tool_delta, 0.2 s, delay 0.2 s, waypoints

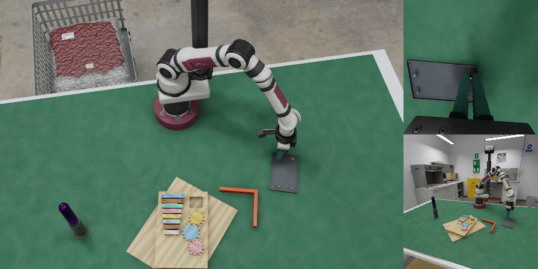R 267 1485 772, 0 100 0, 15 0 99, 6. Camera 1504, -1 87 50, 100 1 0

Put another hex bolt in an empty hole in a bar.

R500498500500501500500
